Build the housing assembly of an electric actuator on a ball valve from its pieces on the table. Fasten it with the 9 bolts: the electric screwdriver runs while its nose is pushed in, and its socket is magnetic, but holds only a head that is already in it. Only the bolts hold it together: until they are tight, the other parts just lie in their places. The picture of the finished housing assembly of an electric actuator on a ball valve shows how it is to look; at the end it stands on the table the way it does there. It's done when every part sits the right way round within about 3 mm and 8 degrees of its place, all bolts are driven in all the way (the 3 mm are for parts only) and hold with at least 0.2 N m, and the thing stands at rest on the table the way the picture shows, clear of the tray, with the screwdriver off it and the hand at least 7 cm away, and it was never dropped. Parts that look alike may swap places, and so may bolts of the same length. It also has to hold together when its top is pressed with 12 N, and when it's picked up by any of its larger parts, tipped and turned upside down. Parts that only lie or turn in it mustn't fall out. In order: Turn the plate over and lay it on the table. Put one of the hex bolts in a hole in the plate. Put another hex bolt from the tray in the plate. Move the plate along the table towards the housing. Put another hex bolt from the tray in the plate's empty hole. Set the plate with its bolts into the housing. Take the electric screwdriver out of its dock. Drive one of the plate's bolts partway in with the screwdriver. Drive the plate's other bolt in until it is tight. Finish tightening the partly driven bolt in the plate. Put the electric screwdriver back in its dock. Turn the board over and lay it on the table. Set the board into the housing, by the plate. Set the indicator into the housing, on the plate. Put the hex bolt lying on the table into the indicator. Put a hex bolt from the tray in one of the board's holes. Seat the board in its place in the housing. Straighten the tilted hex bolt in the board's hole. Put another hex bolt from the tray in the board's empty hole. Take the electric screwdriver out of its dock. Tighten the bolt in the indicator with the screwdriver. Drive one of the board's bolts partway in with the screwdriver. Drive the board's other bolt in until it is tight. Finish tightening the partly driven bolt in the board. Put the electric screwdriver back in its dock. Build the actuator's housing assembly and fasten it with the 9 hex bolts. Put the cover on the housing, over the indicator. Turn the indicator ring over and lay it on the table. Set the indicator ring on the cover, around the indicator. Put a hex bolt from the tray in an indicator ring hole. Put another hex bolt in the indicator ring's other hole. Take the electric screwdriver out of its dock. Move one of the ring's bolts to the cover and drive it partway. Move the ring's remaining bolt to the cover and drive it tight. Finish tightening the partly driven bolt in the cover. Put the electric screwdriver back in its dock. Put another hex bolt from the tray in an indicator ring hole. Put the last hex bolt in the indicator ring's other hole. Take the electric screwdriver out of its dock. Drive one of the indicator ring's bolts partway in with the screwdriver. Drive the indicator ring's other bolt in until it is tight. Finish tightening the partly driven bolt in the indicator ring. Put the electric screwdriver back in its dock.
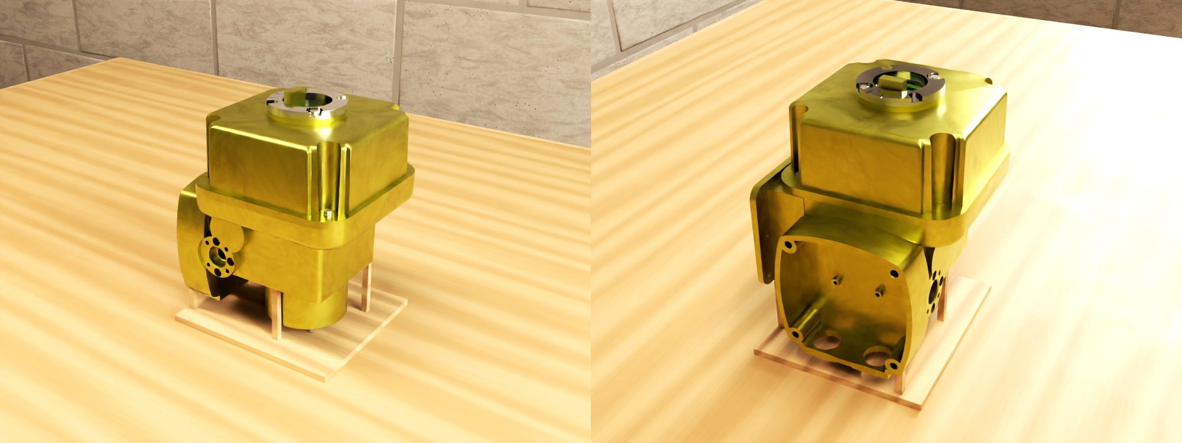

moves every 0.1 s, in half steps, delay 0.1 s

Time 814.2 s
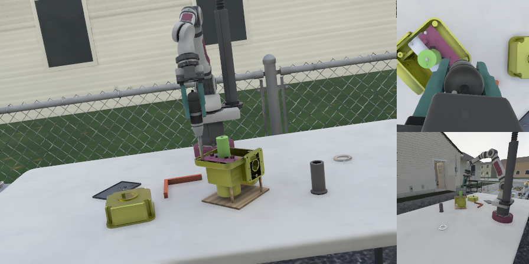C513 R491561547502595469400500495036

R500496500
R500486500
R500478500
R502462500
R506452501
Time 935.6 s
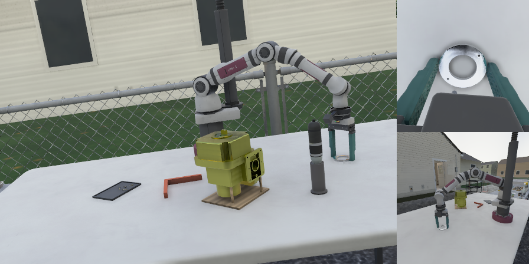C513 R612626604498600500559501420063

R498502500500500500490
R498502500500500500490
hold
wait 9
R500502500502500500508
R500500502505500495500
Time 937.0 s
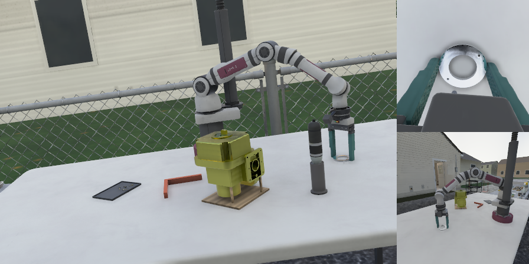C513 R612626604499600501560501420063

R500500502511500485500
R500498500515500478500
R498498499517502477500
R498496499519502477500
R500496500519500475500
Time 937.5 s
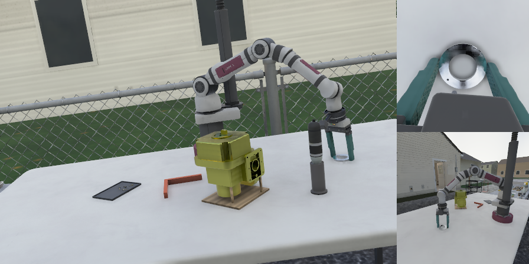C513 R612626604514598511559501420063

R500496500519500475500
R500496498519500475500
R500498500519500475500
R502498501518500473500
R500498500518500473500
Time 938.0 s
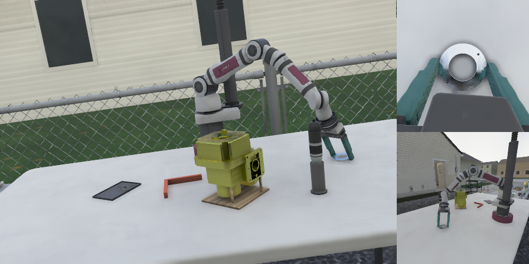C513 R612625605539587530560501420063

R500498500519500475500
R500498502519500475500
R500498500517500477500
R498500500512500483500
R500500500508500490500
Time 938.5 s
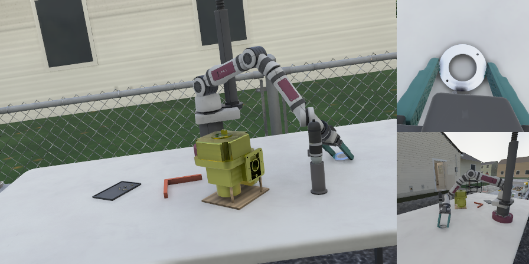C513 R612624605557570543560501420063

hold
hold
hold
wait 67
R500498500500500500505
R498496499
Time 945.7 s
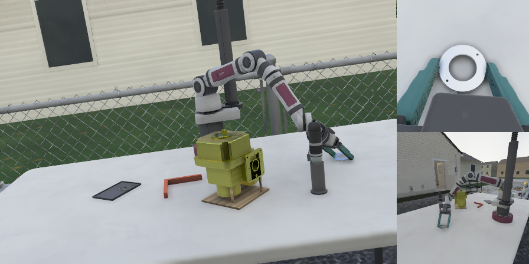C513 R612624605559567545560501420063

R495494497496500501500
R487490491489502507500
R479486482483504514500
R467486475475506523500
R458486469466506531500
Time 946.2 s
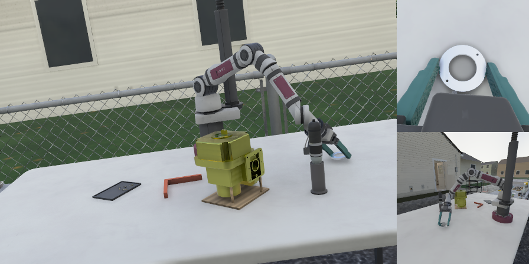C513 R609622602555575536558497418063

R450486463462506538500
R445488458458508541500
R440490457459508545500
R440490457460508547500
R440490455460508549500
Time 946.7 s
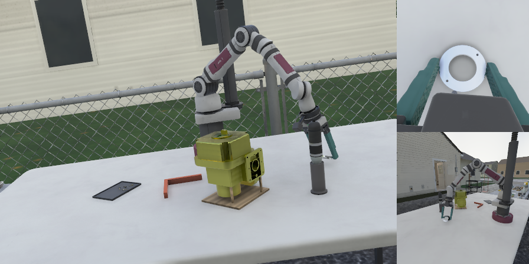C513 R592619590520598498555487418063

R439490453463508550500
R437488453465508552500
R436488456467508553500
R438488455468508555500
R441488459470508555500
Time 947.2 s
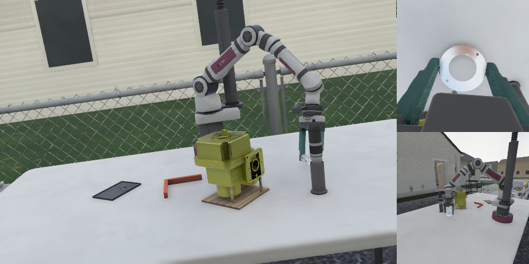C513 R576616578477593470556487418063

R439492461472508556500
R442496463474510556500
R445500466478510553500
R452506472483508547500
R464510480487506538500
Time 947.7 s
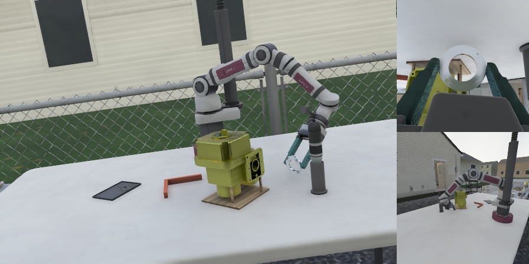C513 R559615567432559456553497415063

R474510486490504527500
R484510492494502516500
R493508496498500509500
R498504499
hold
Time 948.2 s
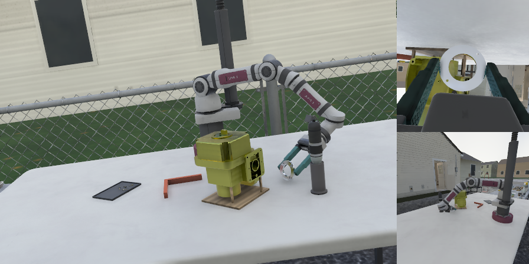C513 R555617565424546455551500414063

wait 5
R500502500500500500508
hold
R502506500
R505508503
R507510504501500496500
